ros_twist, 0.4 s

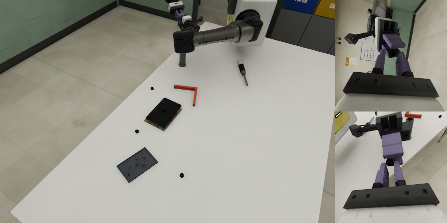R 405 -115 167, -38 82 -43, 90 43 0, 17. L 401 -81 175, 42 -91 0, 0 0 -100, 28. Base. Camera 418 1364 865, 3 -67 -74, -100 -5 0

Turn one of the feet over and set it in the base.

right_twist: {linear: {x: 0.000, y: 0.000, z: 0.000}, angular: {x: 0.00, y: 0.00, z: 0.00}}
right_gripper: {position: 0.000}
left_twist: {linear: {x: 0.000, y: 0.000, z: 0.000}, angular: {x: 0.00, y: 0.00, z: 0.00}}
left_gripper: {position: 0.000}
cmd_vel: {linear: {x: 0.000, y: 0.000}, angular: {z: 0.000}}
